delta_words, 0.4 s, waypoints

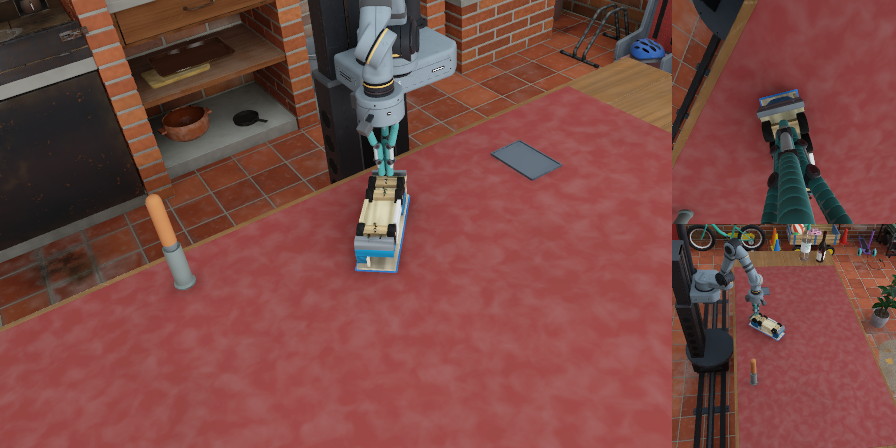R 13 802 1167, 0 100 0, 95 0 30, 5. Base. Camera 906, -8 63 77, 99 13 0

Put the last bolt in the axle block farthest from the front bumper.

R left 2 down 3 near 1 tipaway 0 close 5 B500499500
